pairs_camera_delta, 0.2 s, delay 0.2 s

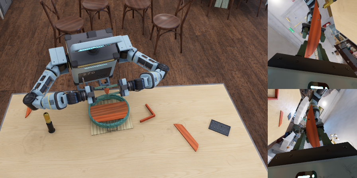R -186 15 1569, 95 -20 25, -20 -98 -5, 49. L -160 11 1549, -94 22 -25, 21 98 4, 35. Base. Camera 1495, 3 -70 -71

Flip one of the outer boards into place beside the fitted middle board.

R: position x=-10 y=+3 z=-2 rotation rx=+0.0 ry=+0.0 rz=-0.1 | L: position x=+9 y=-2 z=+3 rotation rx=-0.2 ry=+0.3 rz=-0.4 grip=-11
